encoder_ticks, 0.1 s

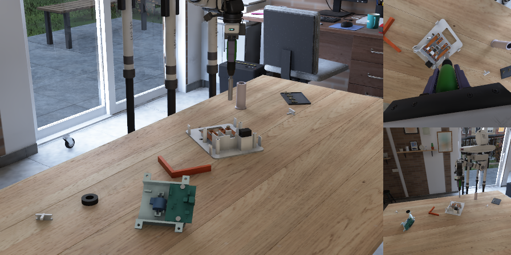R joints 88 106 -90 77 106 -93 137, 632 -443 294, 0 1 -100, -54 84 1, 35. Torso joints 674. Base. Camera 1671 -1985 779, -57 73 -37, 79 62 0
3052,3249,1018,2929,3251,987,3603,35,674,0,0,2048

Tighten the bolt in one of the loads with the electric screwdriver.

3007,3231,999,2829,3227,990,3620,25,673,0,0,2048
